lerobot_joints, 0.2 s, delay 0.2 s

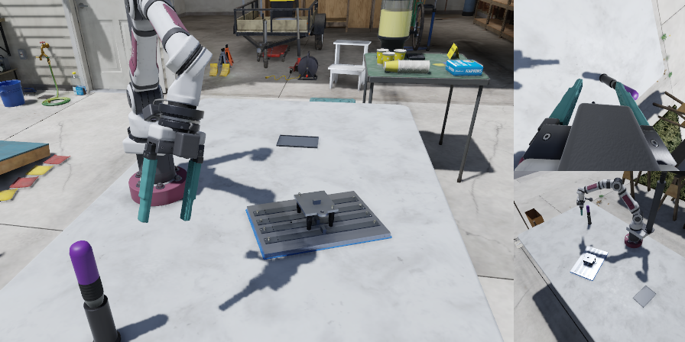R joints 53 30 80 -42 69 -23, 241 -450 1002, -13 -37 -92, -60 -71 37, 64. Camera 501 -946 1355, -19 87 -46, 98 20 -3
{"j1.pos": 52.8, "j2.pos": 30.5, "j3.pos": 79.6, "j4.pos": -41.6, "j5.pos": 69.0, "j6.pos": -22.9, "grip.pos": 80}

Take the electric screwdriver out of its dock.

{"j1.pos": 68.7, "j2.pos": 32.5, "j3.pos": 71.4, "j4.pos": -27.6, "j5.pos": 71.3, "j6.pos": -21.2, "grip.pos": 80}
